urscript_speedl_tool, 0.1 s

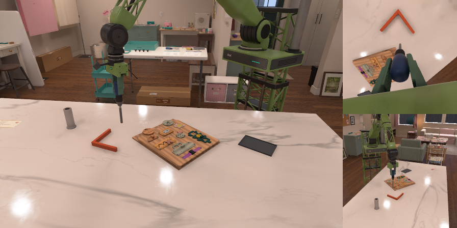R -232 363 914, -3 100 -2, -65 0 76, 34. Base. Camera 593, 0 45 89, 100 0 0

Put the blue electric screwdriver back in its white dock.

speedl(in_tool([0.105, 0.161, -0.023, 0.03, -0.04, 0.19]), a=5)
rq_move(197)
set_base([0.000, 0.000, 0.00])
